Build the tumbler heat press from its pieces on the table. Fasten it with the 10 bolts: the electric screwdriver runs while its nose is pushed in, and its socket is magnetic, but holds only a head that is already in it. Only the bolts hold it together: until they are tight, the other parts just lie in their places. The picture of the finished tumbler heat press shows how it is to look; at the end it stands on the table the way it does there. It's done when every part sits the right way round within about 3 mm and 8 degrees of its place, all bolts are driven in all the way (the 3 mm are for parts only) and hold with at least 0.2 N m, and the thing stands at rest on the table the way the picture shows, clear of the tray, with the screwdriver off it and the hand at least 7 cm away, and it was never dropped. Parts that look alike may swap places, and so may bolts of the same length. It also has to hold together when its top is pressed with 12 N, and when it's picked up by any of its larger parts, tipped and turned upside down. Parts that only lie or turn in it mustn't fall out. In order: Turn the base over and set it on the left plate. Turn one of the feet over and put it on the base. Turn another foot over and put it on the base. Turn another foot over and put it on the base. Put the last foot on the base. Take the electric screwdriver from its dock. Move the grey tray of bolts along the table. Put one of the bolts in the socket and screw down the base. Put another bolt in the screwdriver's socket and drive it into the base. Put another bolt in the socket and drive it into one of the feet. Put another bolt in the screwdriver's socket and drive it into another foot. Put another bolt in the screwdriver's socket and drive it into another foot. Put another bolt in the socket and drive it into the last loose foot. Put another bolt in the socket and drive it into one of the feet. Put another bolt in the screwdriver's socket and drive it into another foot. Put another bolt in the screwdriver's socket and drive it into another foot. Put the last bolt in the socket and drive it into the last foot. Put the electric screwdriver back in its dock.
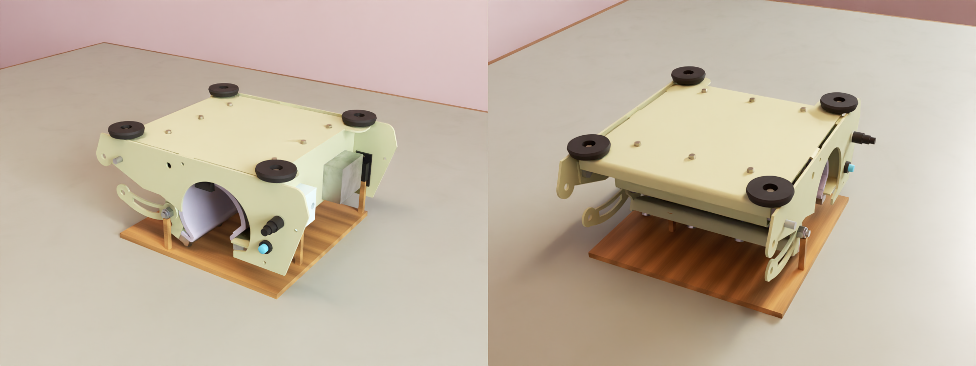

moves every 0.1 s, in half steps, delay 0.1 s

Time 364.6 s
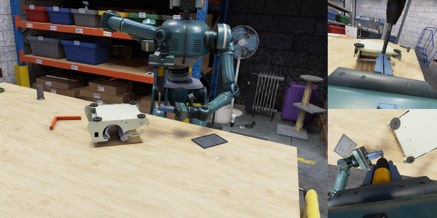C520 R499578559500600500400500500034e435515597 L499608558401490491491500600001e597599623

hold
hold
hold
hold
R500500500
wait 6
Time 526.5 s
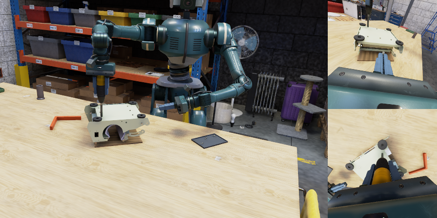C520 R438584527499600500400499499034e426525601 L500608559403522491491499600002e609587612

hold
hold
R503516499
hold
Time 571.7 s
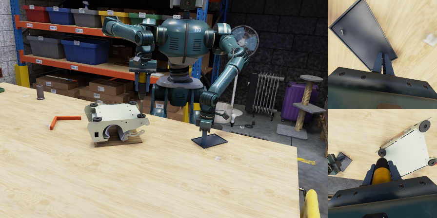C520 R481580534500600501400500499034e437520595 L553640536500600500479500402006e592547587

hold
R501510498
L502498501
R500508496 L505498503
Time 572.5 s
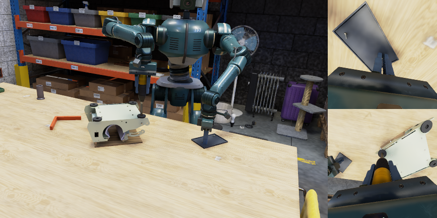C520 R481582534500600500400500499034e437521594 L555640537500600500479500402006e595546587

R500516500 L502502501501500498514
L500502500501500498506
hold
hold
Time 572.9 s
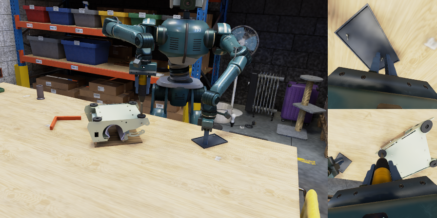C520 R481583534500600500400500499034e437522594 L556640538501600500479500402012e595546587

hold
hold
hold
hold
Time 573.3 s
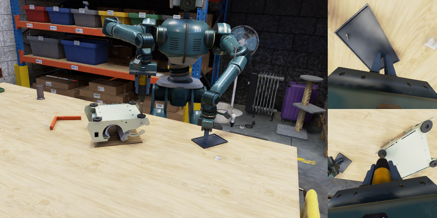C520 R481583534500600500400500499034e437522594 L556640538501600500479500402012e595546587

R498514499 L501500498
L500494500
L496488500502504501497
L487484502502510501507
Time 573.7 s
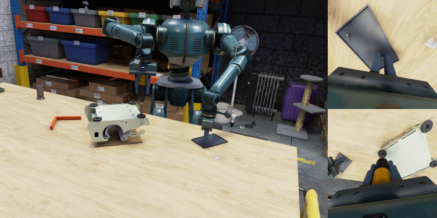C520 R481583534500600500400500499034e437522594 L556639538501600500479500402012e596545587

L481484506500514500500
L479490505500514500500
L485494503500510500500
hold
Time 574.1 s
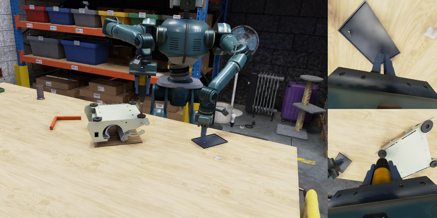C520 R481583534500600500400500499034e437522594 L552636539500600501469501405009e595543587

L498500499500502500500
hold
hold
hold
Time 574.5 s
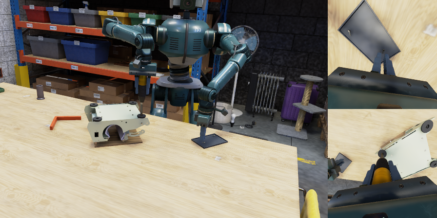C520 R481583534500600500400500499034e437522594 L552636539500600501468501405009e595543587

hold
hold
hold
hold
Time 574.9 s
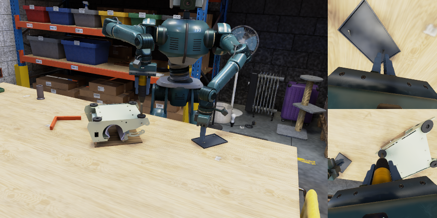C520 R481583534500600500400500499034e437522594 L552636539500600501468501405009e595543587

hold
hold
hold
hold
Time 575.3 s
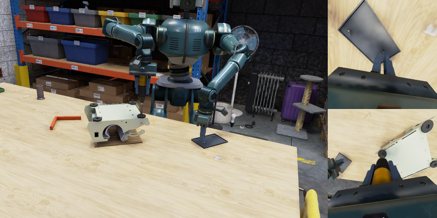C520 R481583534500600500400500499034e437522594 L552636539500600501468501405009e595543587

hold
hold
hold
hold
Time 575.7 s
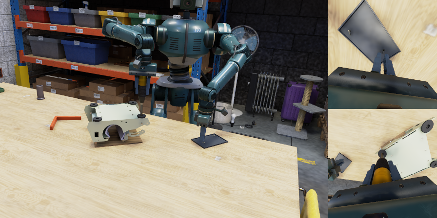C520 R481583534500600500400500499034e437522594 L552636539500600501468501405009e595543587

hold
R498510499
hold
hold
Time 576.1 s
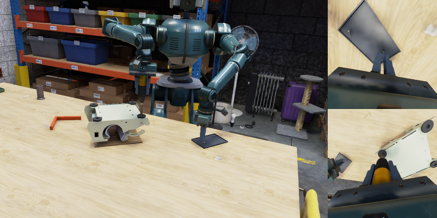C520 R481584534500600500400500499034e437522594 L552636539500600501468501405009e595543587

hold
hold
hold
hold
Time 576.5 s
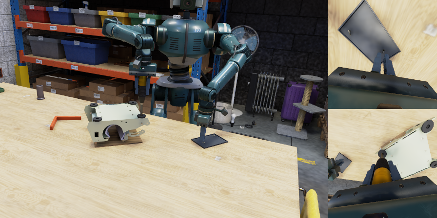C520 R481584534500600500400500499034e437522594 L552636539500600501468501405009e595543587

hold
hold
hold
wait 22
L499506497500496500500
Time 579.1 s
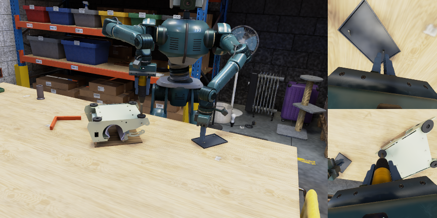C520 R481584534500600500400500499034e437522594 L552636539500600501468501405009e595543587

L499512497500492500500
L499518497500490500500
L499518497500492500500
L499516497
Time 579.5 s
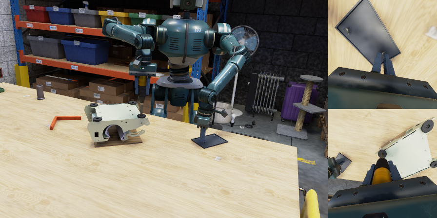C520 R481584534500600500400500499034e437522594 L552638538500600500474500404009e594545587

L500512500
hold
hold
L498502499500500500491
hold
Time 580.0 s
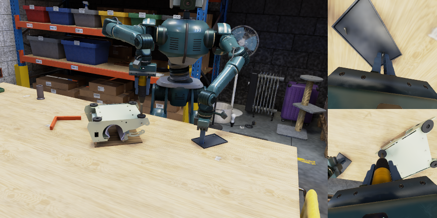C520 R481584534500600500400500499034e437522594 L551640538500600500474500403009e593546587

hold
hold
hold
hold
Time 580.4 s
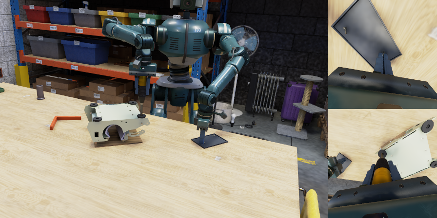C520 R481584534500600500400500499034e437522594 L551640538500600500474500403002e593546587

hold
L501500498
hold
L501492498
L500482500
L500476500
L502480501
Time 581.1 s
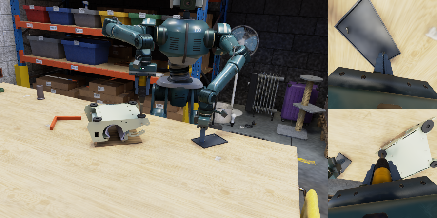C520 R481584534500600500400500499034e437522594 L551637538500600500474500403002e594544587

L501488498
L498496499
L498500499
hold
hold
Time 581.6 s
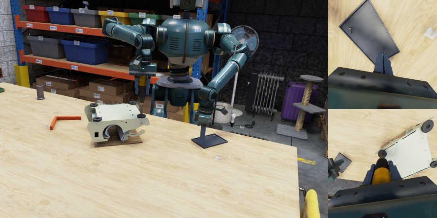C520 R481584534500600500400500499034e437522594 L552635538500600500474500403002e595543586

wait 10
R500506500 L498500499500504500500
R500500500 L495498502500510504500
R501488503 L486494504499520511500
R502476505 L480490507495534518500
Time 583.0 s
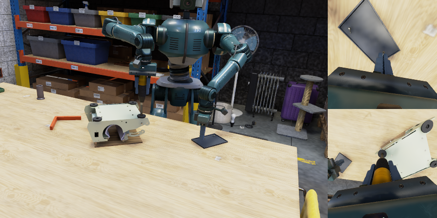C520 R481583534500600500400500499034e437522594 L551635539498600500469500405002e595542586

R509464516 L473486512492548523500
R524456536 L467482519490558527500
R538466552 L464484519487560527500
R548478567e491476513 L464484517482560529500
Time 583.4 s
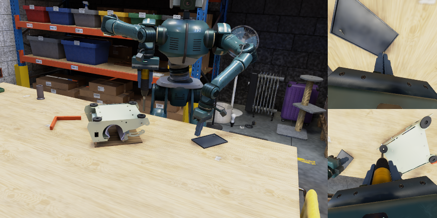C520 R485576541500600500400500499034e435518596 L544631542478598498435484426002e604543588

R554486577 L464482517479560530500
R557490579 L465478518475560530500
R552494572 L463478518471560528500
R538500555 L465480518469558528500
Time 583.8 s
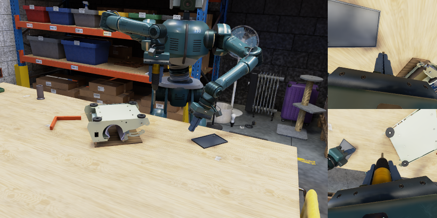C520 R495574555500600500400500499034e434515598 L537628545459591496417461459002e611545590

R524504536 L465480518467556527500
R512504516 L466480516462552527500
R504504505 L464478517459550525500
L466478516456548526500
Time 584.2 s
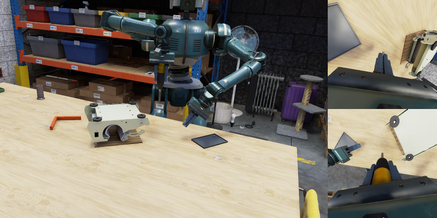C520 R500575561500600500400500499034e434514598 L529623549438578493422439511002e619553595

R499500502 L466478516453548527500
L466480516452546526500
L466478516450542525500
L465478518447538526500
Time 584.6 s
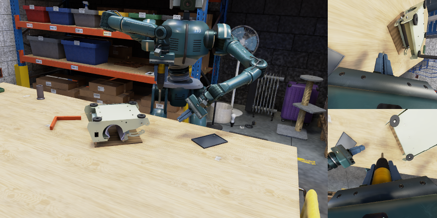C520 R499575561500600500400500499034e434514598 L522619552424564492442437551002e621561599

L465478518444536527500
L465478518443534526500
L465476518441530525500
L467476519439526524500
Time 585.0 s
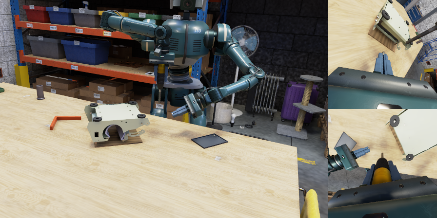C520 R499575561500600500400500499034e434514598 L514613556410543491473461588002e621576607

L468478517442522523500
L464480512448518520500
L457484508459512516500
L453490502474508511500
